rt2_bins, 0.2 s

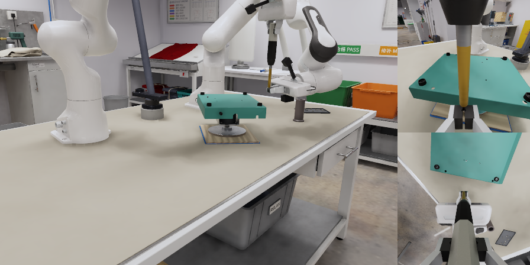R 499 120 372, 0 -1 -100, -83 56 0, 28. L 505 127 165, -56 -82 -14, -83 56 0, 2. Camera 1067 -962 345, -61 74 -28, 77 64 2

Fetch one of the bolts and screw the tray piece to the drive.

0 128 128 128 128 128 128 255 128 129 128 128 128 128 240
